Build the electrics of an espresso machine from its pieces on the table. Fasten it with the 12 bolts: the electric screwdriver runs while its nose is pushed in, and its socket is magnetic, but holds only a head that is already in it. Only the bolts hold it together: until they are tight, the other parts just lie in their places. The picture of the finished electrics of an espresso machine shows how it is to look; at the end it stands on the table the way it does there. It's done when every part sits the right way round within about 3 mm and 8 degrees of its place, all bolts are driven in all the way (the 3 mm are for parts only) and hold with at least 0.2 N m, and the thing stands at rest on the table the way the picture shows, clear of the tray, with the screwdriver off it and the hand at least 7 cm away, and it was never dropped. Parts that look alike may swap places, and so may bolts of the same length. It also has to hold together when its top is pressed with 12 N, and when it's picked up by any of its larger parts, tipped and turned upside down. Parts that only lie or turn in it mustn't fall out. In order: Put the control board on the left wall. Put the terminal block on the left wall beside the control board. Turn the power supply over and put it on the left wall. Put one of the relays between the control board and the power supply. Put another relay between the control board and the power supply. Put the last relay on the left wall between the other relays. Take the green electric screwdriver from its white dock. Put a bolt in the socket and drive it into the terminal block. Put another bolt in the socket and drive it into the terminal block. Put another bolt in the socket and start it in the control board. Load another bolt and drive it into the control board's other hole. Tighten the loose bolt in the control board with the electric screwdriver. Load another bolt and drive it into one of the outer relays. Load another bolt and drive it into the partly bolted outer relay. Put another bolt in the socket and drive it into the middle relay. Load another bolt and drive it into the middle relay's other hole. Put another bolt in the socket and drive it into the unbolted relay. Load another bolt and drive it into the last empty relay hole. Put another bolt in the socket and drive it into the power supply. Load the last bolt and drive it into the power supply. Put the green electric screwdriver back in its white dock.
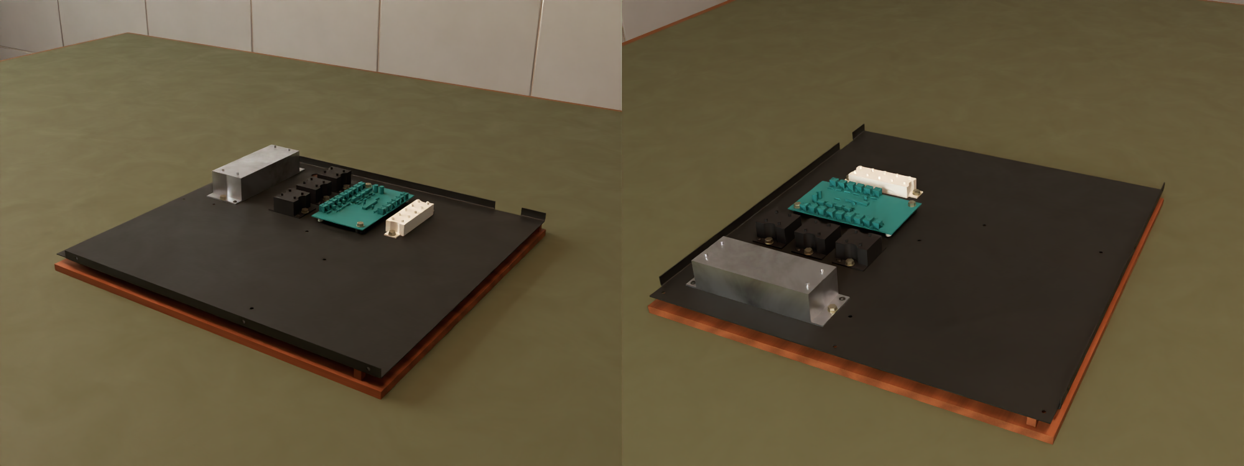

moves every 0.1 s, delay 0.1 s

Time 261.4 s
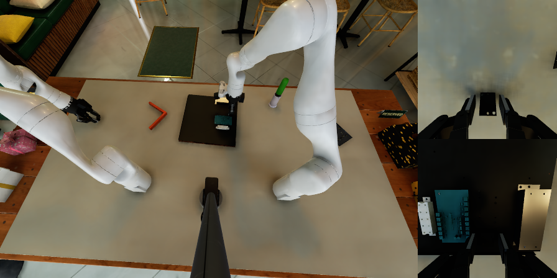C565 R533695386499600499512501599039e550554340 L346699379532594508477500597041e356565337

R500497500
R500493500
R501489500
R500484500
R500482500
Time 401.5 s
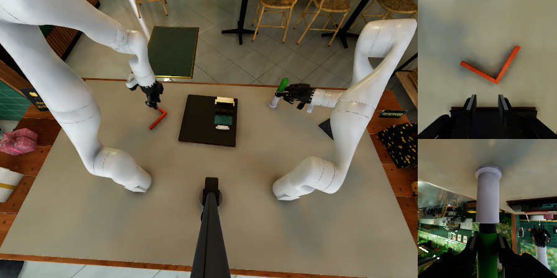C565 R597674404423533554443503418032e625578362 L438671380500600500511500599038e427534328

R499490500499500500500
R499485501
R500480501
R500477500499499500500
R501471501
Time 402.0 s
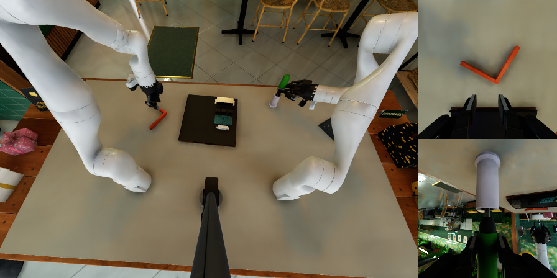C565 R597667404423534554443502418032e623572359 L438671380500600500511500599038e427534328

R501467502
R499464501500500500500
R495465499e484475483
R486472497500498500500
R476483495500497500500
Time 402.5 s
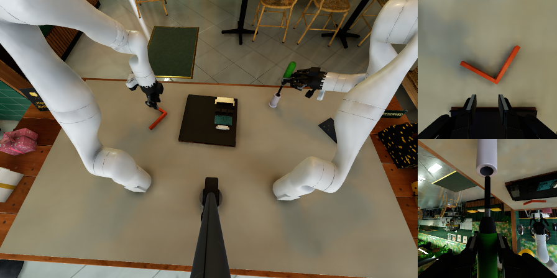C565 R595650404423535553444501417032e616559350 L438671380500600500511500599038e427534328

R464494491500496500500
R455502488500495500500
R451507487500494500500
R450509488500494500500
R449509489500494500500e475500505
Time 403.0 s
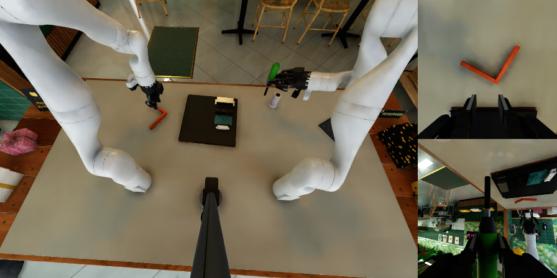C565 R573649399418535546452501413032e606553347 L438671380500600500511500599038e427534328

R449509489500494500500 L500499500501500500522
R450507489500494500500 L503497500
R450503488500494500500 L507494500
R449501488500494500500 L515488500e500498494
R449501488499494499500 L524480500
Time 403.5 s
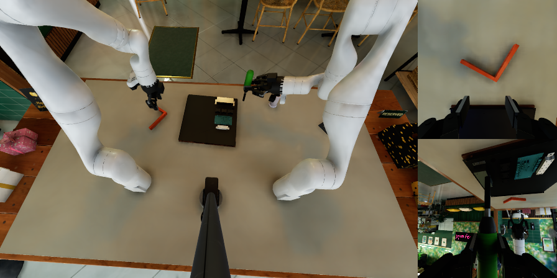C565 R545653393413535536462501407032e593553349 L440669380500600501511499599060e427534327

R449500488500494500500 L531475500499501500500
R448498488500494500500 L536472500
R447500488500495500500e469498494 L539471500
R448501490500495500500 L541470501
R450505490500494500500 L541470501500501500500
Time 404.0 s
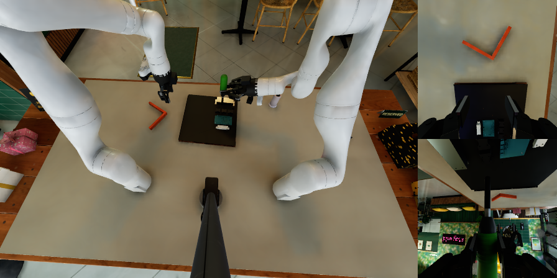C565 R516653387410535526473501404032e577551347 L459655379500600501512499599060e430532321

R451510489501494500500 L541469501
R455515488501495501500 L540469500
R460519490500496501500 L540469500
R470517493500497500500 L538474500499501500500
R481512495500498500500 L533483500
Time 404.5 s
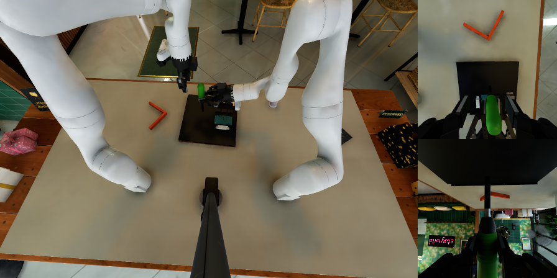C565 R492661381408535517483501402032e563557350 L481637379500600501513499599060e435532320

R492506499 L523496500
R497503500 L514506500
L506511500
L502509500
R501499500 L499506500
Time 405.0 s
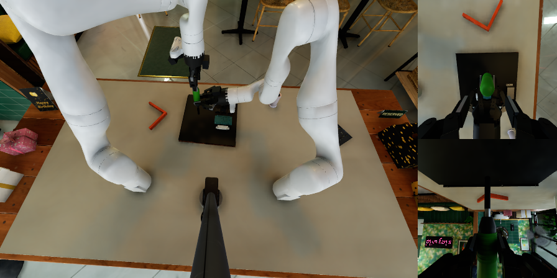C565 R488664381408535516484501401032e559560352 L490637379500600500514500599060e440534323

hold
hold
L500500501
hold
hold
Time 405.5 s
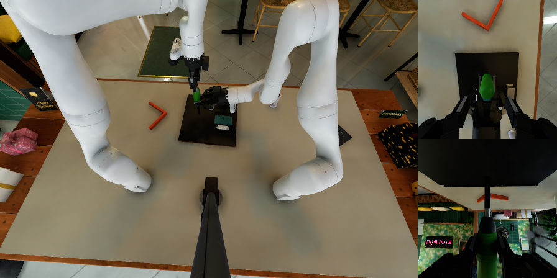C565 R488663381408535516483501401032e559560352 L489639379500600500514500599060e440534324

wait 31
L500501500
L500503500
L499506500
L498511500500500499500
L497515500500500498500
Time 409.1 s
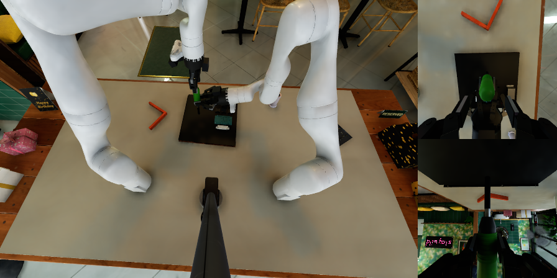C565 R488663381408535516483501401032e559560352 L489641379500600500514500599060e441534324

L498518499
L499517499
L500516500
L500513501
L500512500
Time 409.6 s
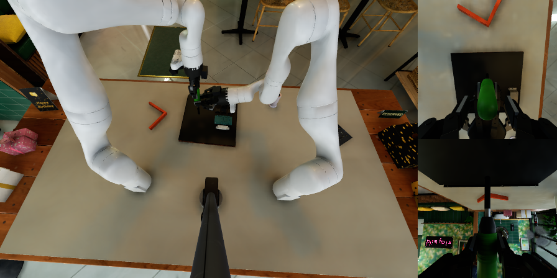C565 R488663381408535516483501401032e559560352 L489650379502600500514500599060e441535326

L500511499
L500507499
L500503500
hold
hold
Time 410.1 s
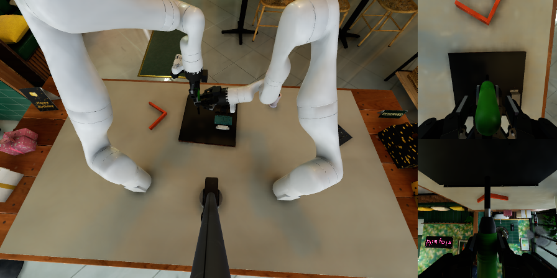C565 R488663381408535516483501401032e559560352 L489654379502600500514499599060e442536328

L500500500500500500460
L500500500500500500460
L500500500500500500460
L500500500500500500460
L500500500500500500490
L500500500500500500490
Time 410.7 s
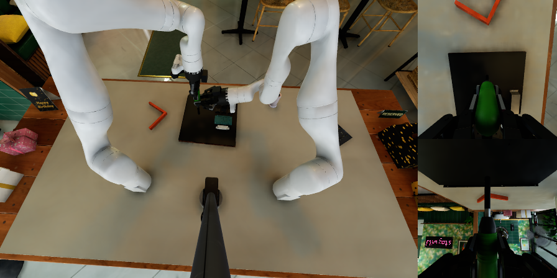C565 R488664381408535516484501401032e559560352 L489654379502600500514499599032e442536328

L500500500500500500490
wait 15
R500500500500500500524
hold
hold
hold
R501500500
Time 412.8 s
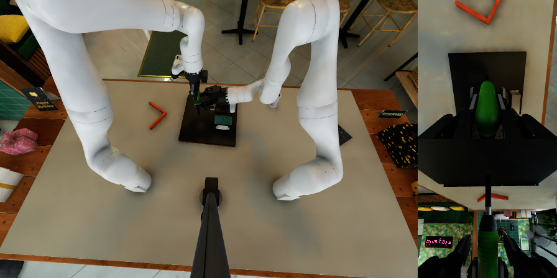C565 R488663381408535516483501401056e559560352 L488654379502600500514500599032e442536328

R504499499
R509497498
R515495497e506496498
R521493497
R526492497
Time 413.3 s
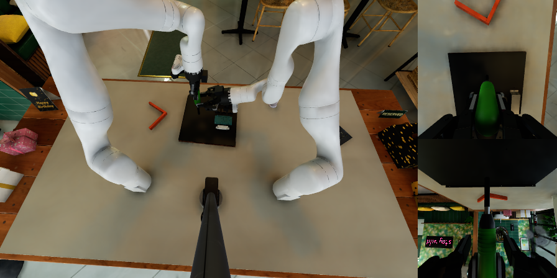C565 R492662380408535516483501401056e561558351 L489654379502600500514499599032e442536328

R530494497500500498460
R536498497500499495460
R542501497500499493460
R548505497500499491477
R551508497500498489500
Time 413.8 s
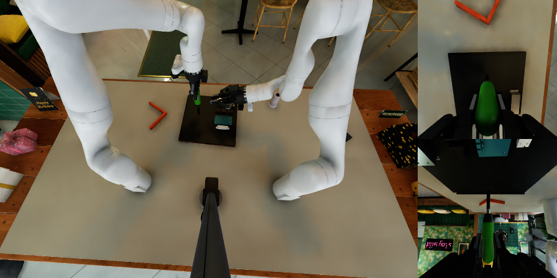C565 R510660378410541516483502401013e571553347 L489654379502600500514499599032e442536328

R552509497501498488500
R552509497500498487500e511490488
R553510497500498487500
R553509497500498487500
R553509496500498488500
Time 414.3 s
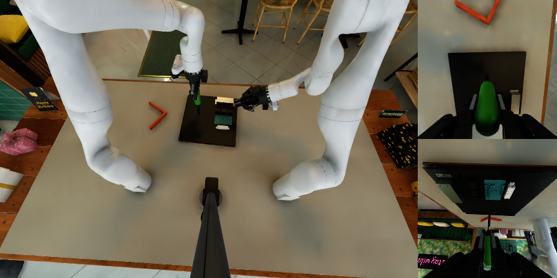C565 R538664375420559515487506401010e580547341 L489654379502600500514499599032e442536328

R553508496500498488500
R553508496500497487500
R553507497500497487500
R554508496499498487500e504499498
R553509494499498487500
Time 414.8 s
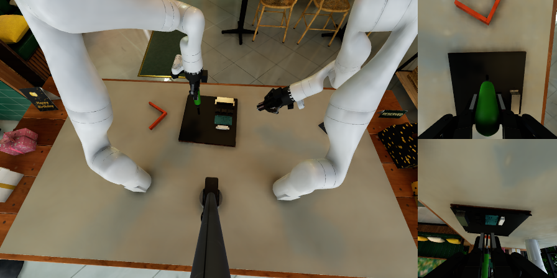C565 R566669373435575512492509401010e586543337 L489654379502600500514499599032e442536328

R552510493499497488500
R552510493500497488500
R552510493499498487500
R553509493499498487500
R553509493499497487500e504504506
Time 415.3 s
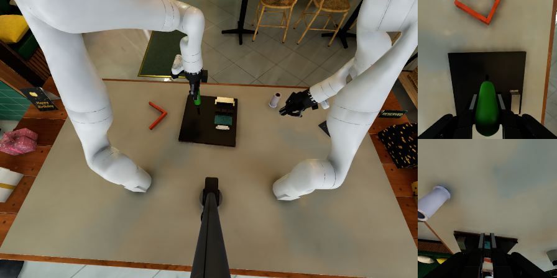C565 R595674369453588509498509400010e590544337 L489654379502600500514499599032e442536328

R552509493499497488500
R551508491499498488500
R553508491499498487500
R551508491499497488500
R551508491499497488500e506507510
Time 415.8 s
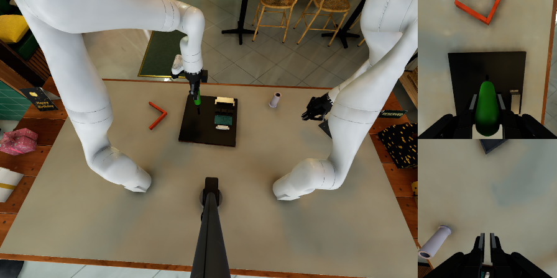C565 R623678364473596506504507400010e594546340 L489654379502600500514499599032e442536328

R552507490498498488500
R550507489498498488500
R546506490499498488500
R538505491499498490500
R528503493499499493500
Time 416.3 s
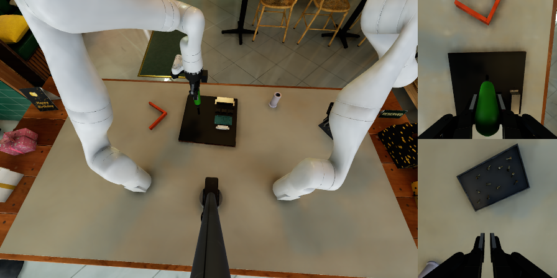C565 R650682358493600503510503401010e599549344 L489654379502600500514499599032e442536328

R517501496499499496500
R507500499
R502500501500500499500
hold
R499501500
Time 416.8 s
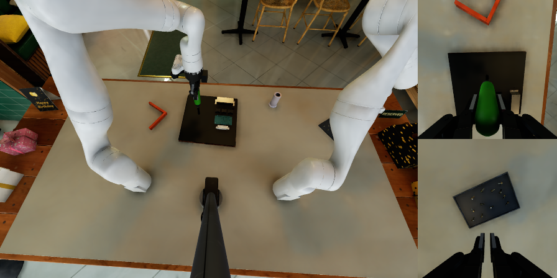C565 R659683356500600501511501401010e601551345 L489654379502600500514499599032e442536328

hold
hold
hold
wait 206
R500500500500502500500
R501500501500505500500
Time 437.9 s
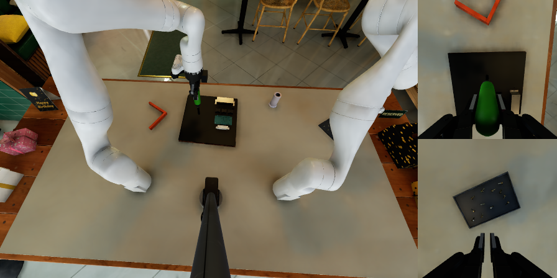C565 R659683356500600501511501401010e601551345 L489654379502600500514499599032e442536328

R502502503500510500500
R503503504500517500500
R503504505500523500500
R504505506500527500500
R504506507500528500500e495516518
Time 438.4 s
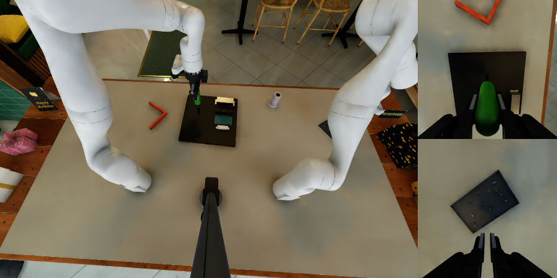C565 R660684357501600502486502401010e600554349 L489654379502600500514499599032e442536328

R505505507500528500500
R505504507500527500500
R504505506500527500500
R504505506500526500500
R504505506500526500500
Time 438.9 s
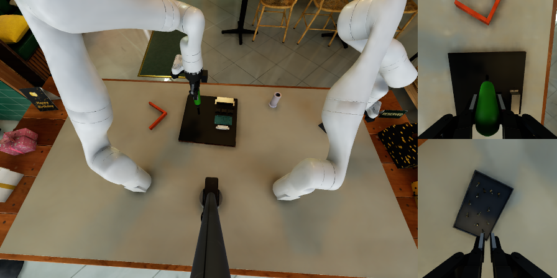C565 R663687361502600501438502422010e598562358 L489654379502600500514499599032e442536328

R504504506500526500500
R504504506500526500500e497516513
R505505506500526500500
R504505506500526500500
R504504505500525500500
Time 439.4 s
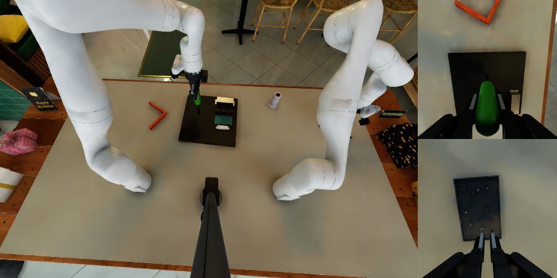C565 R665689365502600500408502461010e597570365 L489654379502600500514499599032e442536328

R503504506501525500500
R504504505500525500500
R503504506500524500500e499516510
R503505505500521500500
R503507504500518500500
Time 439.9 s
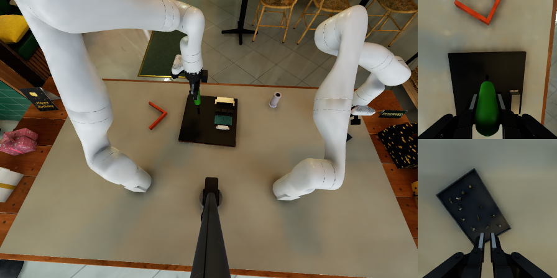C565 R668691368502600499400502508010e596577370 L489654379502600500514499599032e442536328

R502508502500513500500
R501506501501506500500
R500504500501502500500
R500502500
hold
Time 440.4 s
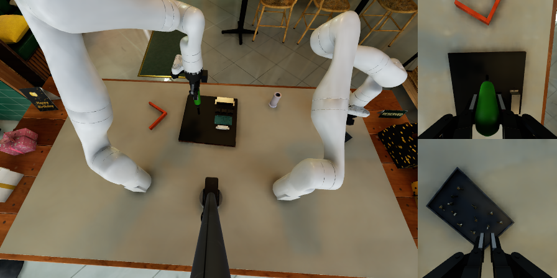C565 R669695369502600499404502528010e596581372 L489654379502600500514499599032e442536328

hold
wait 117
R500501500500501500500
R500503500500504500500
R500506499500506500500
R500509499500508500500
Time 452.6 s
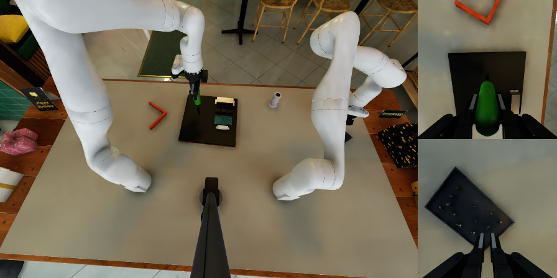C565 R669695369502600499405502530010e597582373 L489654379502600500514499599032e442536328

R500510500500508500500
R500509500500507501500
R500507500500504500500
R500505500
R500503501500500500500
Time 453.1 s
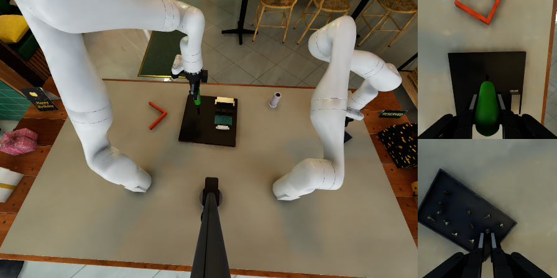C565 R669700368501600499409502542010e597586375 L489654379502600500514499599032e442536328

hold
hold
R500502500500500500491
hold
hold
hold
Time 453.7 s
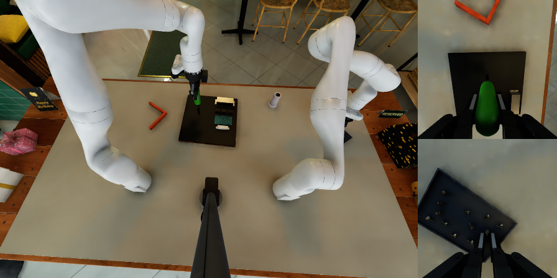C565 R669700369501600499409502542008e598586375 L489654379502600500514499599032e442536328

hold
hold
hold
hold
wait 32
R500501500 L499499500500501499500
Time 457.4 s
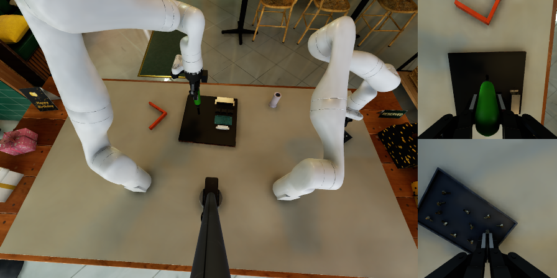C565 R669700369501600499409502542002e598586375 L489654379502600500514499599032e442536328

R500498499 L498499500500503499500
R499494499500499500500 L496499501500505498500
R497488499500497500500 L495499501499509497500
R492485497499493501500e492490496 L493499502499512495500
R483486493499486502500 L491499501500515494500
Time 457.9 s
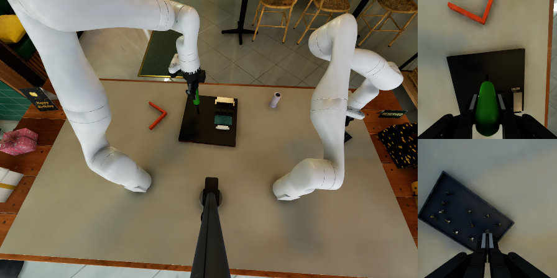C565 R668697368501600499408501539002e597584374 L487654379506600499524499597032e440535328

R475488491499480503500 L490499502501516494500
R470490489499476504500 L491498501501516494500
R467493488499473505500 L491498501501515494500
R465495489499472505500 L491499501501515494500
R463496489500471505500e483482487 L492499502501515494500
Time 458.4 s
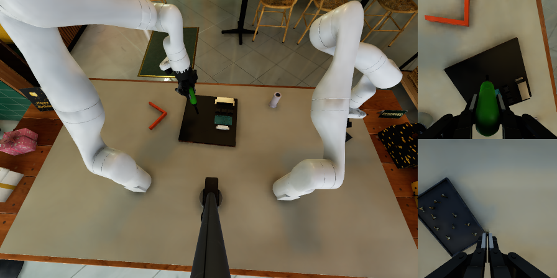C565 R652692363495600496400495497002e590573368 L481654380516599498551494586032e432534328

R463495489500470505500 L491500501502515494500
R464495489501470506500 L492500501502515494500
R464496489501470506500 L491499502502514494500
R462497489502469506500 L491499502502514494500
R462498491502469507500 L491500502503515493500e482502504
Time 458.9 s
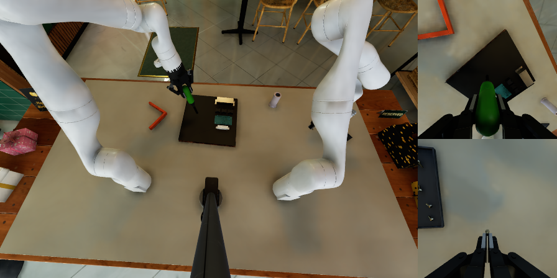C565 R632690357488599494419486444002e583562359 L476654381526596495572484568032e425534329

R463498493503470507500 L491500502504515493500
R463499494504470507500 L491499502504514493500
R463499494504469507500 L491499501504515493500
R463499495504470508500 L491499501504515494500
R462499496505470508500e495490487 L491499501504515493500
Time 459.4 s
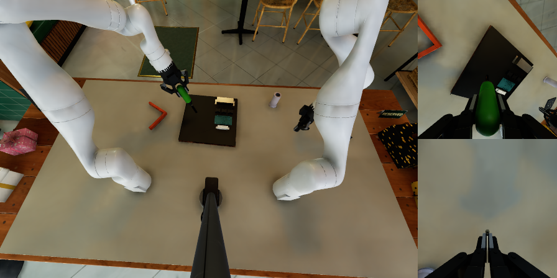C565 R611689353479597490466483407002e579553349 L471654382536593493585470543032e416535330

R462499498506470508500 L491499502505515493500
R462499498506470509500 L490500502505514492500
R463499499507471509500 L490499501506515492500
R463499499507471509500 L490499502506515492500
R463498500508471509500 L491500502506515492500
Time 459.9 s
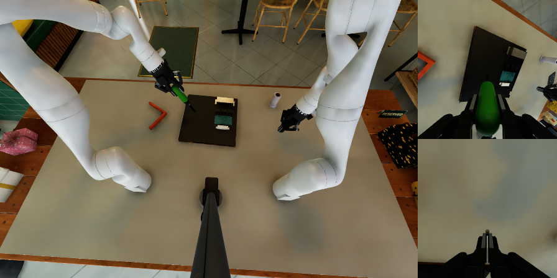C565 R590689352470595487524494403002e577548343 L466654383546588491588455514032e407537333

R463498501509471510500 L490500502507515492500
R464500502509472510500 L491501501507514492500
R465500503509472510500e499500500 L494502501506512493500
R464499503510472511500 L498506500505509494500
R462499503510472511500 L502507500503506496500
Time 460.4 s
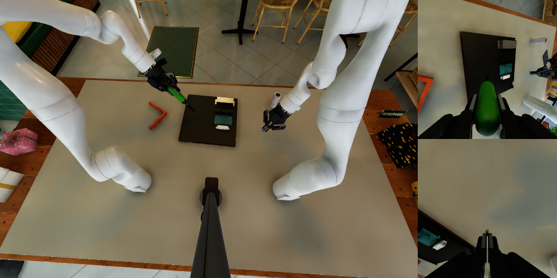C565 R570688353462591483571517431002e577546340 L461655384555583488582444485032e396541336

R464500505511473511500 L504507499
R465500506511473511500 L503504500
R464500508512473512500 L502502499
R462500508512473512500
R462501509512474512500e497508510
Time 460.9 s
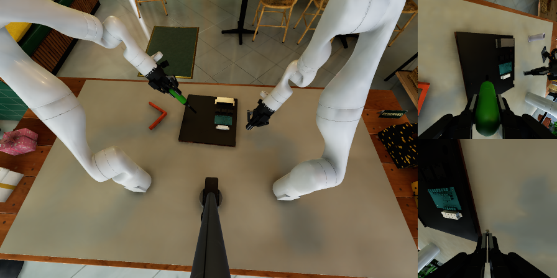C565 R550688356454586479588543481002e577547342 L463658384556582488580442482032e394543339

R463501510513474512500
R463501510513474512500
R464500511514475513500
R464500512514475513500
R464500514514475513500
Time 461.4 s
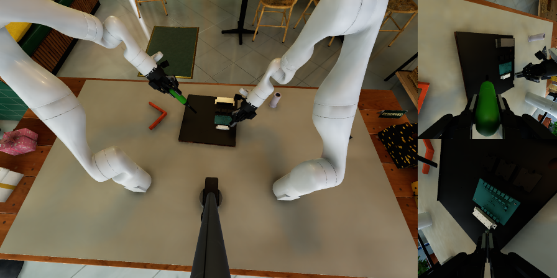C565 R530689361447581475572559536002e576552347 L463658384556582488580443482032e394543339

R464501515515476513500
R465502516516476514500
R465504517516476514500
R464505518516477514500e497521519
R464505518516477514500
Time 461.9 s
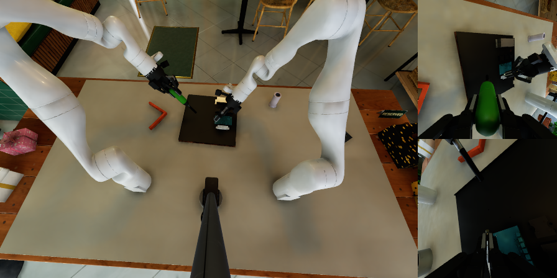C565 R511690370440575471530555578002e576560357 L463658384556582488580443482032e394543339

R465505517516478513500
R468506517516480513500
R472505516514483512500
R481504512510489508500
R489502507506494504500
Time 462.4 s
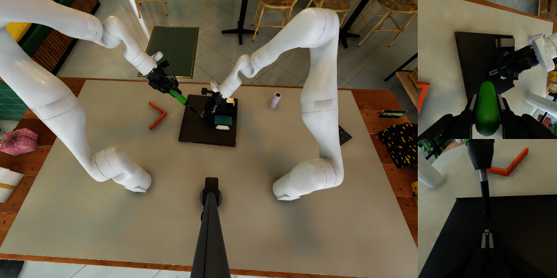C565 R494693380436569468487532594002e574573367 L463658384556582488580443482032e394543339

hold
R499500500500499501500
hold
hold
hold
